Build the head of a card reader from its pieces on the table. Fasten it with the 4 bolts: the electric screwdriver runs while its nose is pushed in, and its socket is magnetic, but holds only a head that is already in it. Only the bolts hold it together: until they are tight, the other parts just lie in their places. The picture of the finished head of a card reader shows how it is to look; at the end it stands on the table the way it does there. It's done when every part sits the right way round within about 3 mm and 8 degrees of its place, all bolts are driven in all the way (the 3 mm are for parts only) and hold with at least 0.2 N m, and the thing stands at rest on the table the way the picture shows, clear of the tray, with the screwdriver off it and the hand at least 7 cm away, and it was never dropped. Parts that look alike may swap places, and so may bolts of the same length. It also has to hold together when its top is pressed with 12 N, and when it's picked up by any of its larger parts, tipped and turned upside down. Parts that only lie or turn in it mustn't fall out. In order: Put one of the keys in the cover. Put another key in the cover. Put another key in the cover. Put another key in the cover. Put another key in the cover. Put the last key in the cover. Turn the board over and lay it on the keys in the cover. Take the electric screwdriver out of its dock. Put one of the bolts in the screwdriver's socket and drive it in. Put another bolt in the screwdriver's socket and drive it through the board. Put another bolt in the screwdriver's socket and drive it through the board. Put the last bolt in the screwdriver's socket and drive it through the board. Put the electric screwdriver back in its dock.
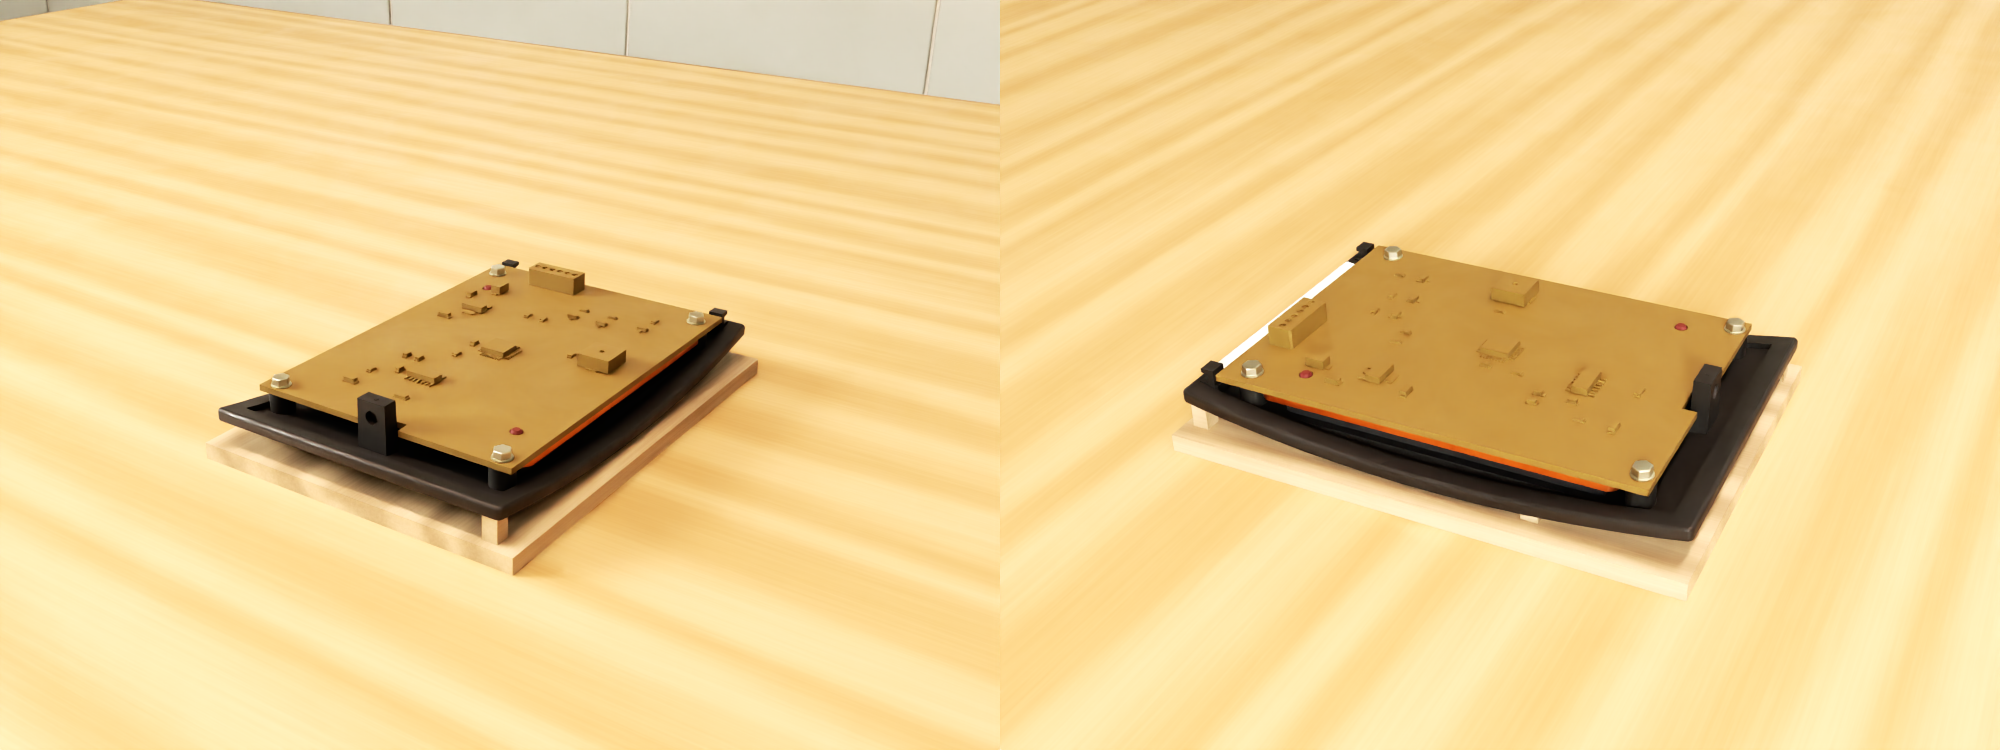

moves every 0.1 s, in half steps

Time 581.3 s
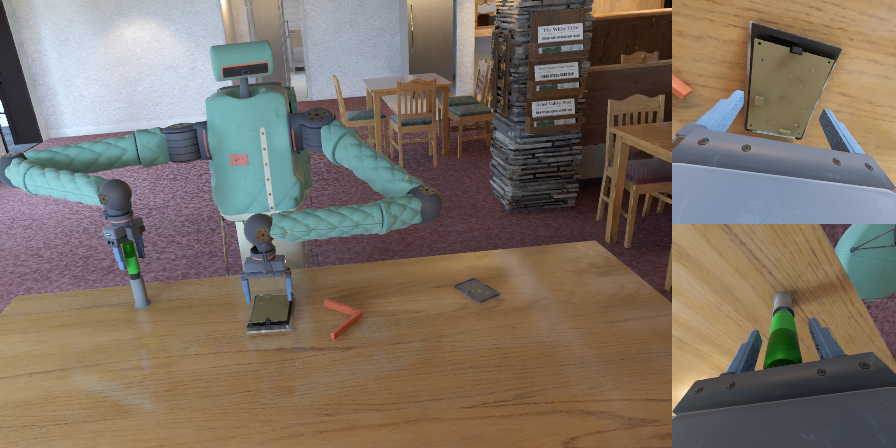C523 R337670615501600500547500589066e232607684 L440693584499600501400499501106e558646631

hold
R501498502
hold
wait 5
R501496502499500502460
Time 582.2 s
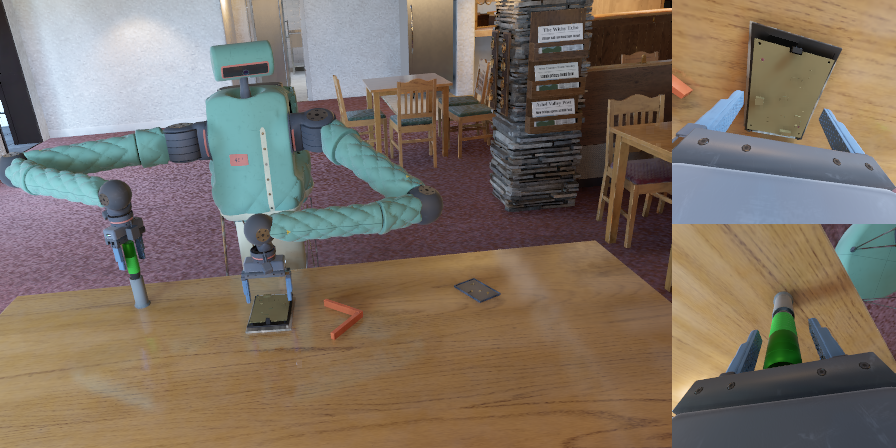C523 R337670615501600500547500589066e232607684 L440693584499600501400499501106e558646631

R501496502499500502460
R501496502500500500460
R502498501500500500462
hold
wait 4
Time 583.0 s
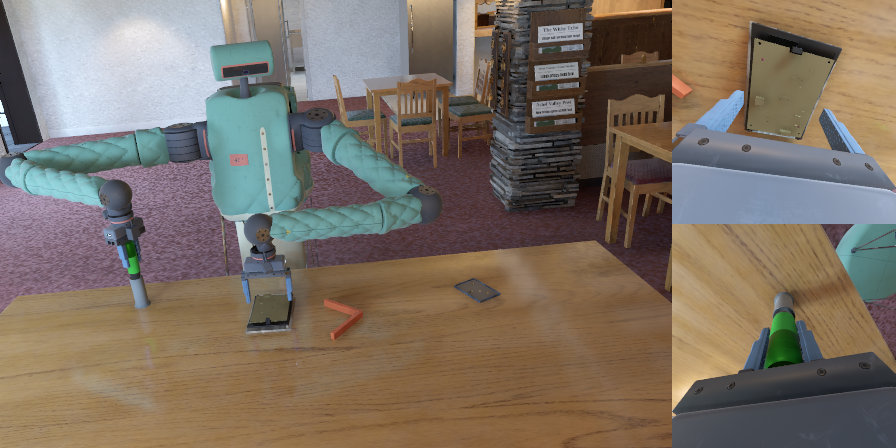C523 R337670615500600500546500589035e232607684 L440693584499600501400499501106e558646630

hold
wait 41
R501494502 L506496502498496499500
R501482502 L512492501498488499500
R501462502e502486492 L524484503499474502500
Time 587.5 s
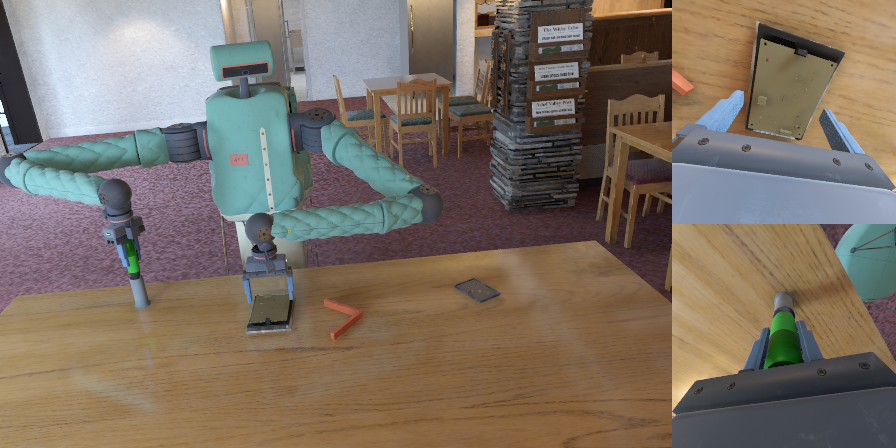C523 R337668615500600500546500589035e232607684 L442692584500600500400500495106e558645631

R503432503 L542476506499454502500
R503414503 L558472509500438500500
R504410501 L566478511502432501500
R502408494 L569480506500428500500
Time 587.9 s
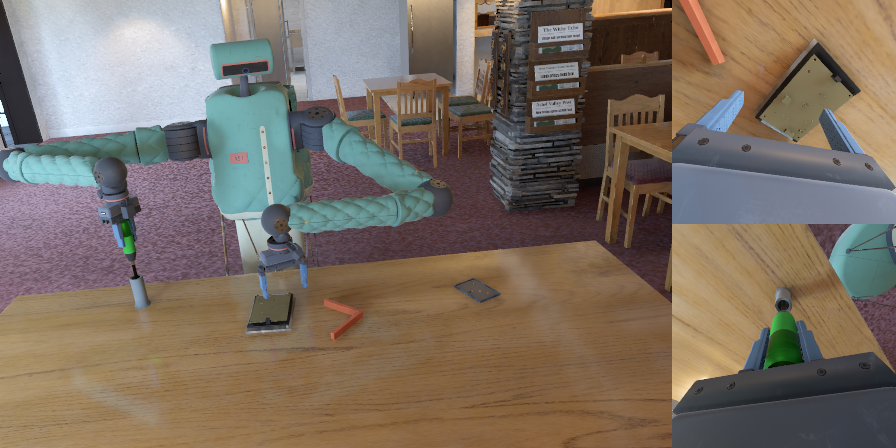C523 R337651615500600500546500589035e232603684 L454687586499600500413499451106e567644638

R502410480501500498500 L574484505500426500500
R503418463499500498500e513476470 L575486506500426500495
R510436445497500495500 L573490507502428501500e542494540
R522442427495500494500 L575490506502424501500
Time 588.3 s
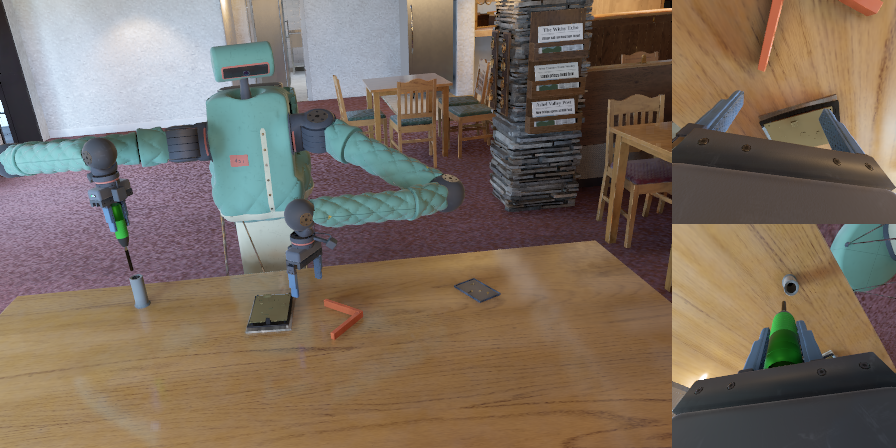C523 R339635605504600499547499589035e234598679 L470685587498600500452499412101e578644648

R541454426493500494500 L574488503500426500500
R556472429493500494500 L579498509501426498495
R566474432494500492500 L579494507500428500500
R573480436494500492500 L582492505500426500495
